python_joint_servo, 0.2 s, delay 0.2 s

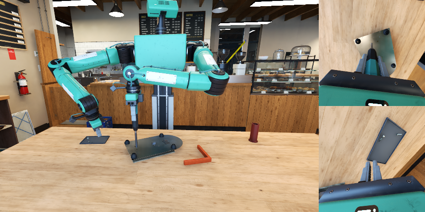R joints 63 62 -99 111 -98 79 -81, 378 -333 72, -37 -2 -93, -69 -66 29, 7. L joints 66 5 -83 99 67 -98 2, 453 -101 199, 0 0 -100, -100 -1 0, 28. Torso joints 727. Base. Camera 1146 82 431, -97 -9 -24, -9 100 -1
right.servo_j([1.103, 1.076, -1.729, 1.940, -1.709, 1.384, -1.409])
right.gripper.move(0.007)
left.servo_j([1.153, 0.095, -1.449, 1.734, 1.171, -1.709, 0.027])
left.gripper.move(0.028)
torso.move(0.727)
base.move(0.000, 0.000, 0.000)

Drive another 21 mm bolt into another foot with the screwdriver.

right.servo_j([1.145, 1.143, -1.817, 1.964, -1.763, 1.422, -2.071])
right.gripper.move(0.009)
left.servo_j([1.161, 0.096, -1.455, 1.735, 1.179, -1.702, 0.030])
left.gripper.move(0.000)
